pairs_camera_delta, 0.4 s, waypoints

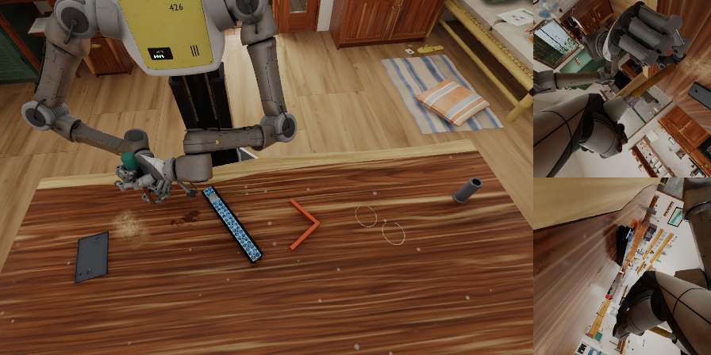R -368 83 893, -12 93 -35, 99 9 -11, 0, tips 19 45 122, 20 56 123, 7 48 72, -11 45 64. L -413 26 749, -78 51 -37, 63 58 -52, 0, tips 22 -64 116, 22 -41 73, 6 -40 73, -10 -37 66. Base. Camera 869, -2 -56 -83

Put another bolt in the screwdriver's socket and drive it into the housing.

R: position x=+1 y=-2 z=-3 thumb thumb_x=-2 thumb_y=+4 thumb_z=-2 index index_x=+0 index_y=-3 index_z=-1 middle middle_x=+0 middle_y=+0 middle_z=+0 ring ring_x=+0 ring_y=+0 ring_z=+0 | L: position x=+0 y=+0 z=+0 rotation rx=+0.2 ry=+0.2 rz=-0.1 thumb thumb_x=+1 thumb_y=-7 thumb_z=-5 index index_x=+0 index_y=-6 index_z=-11 middle middle_x=+0 middle_y=-10 middle_z=-8 ring ring_x=-1 ring_y=-8 ring_z=-8 | base forward=+0 left=+0 turn_left=+0.0
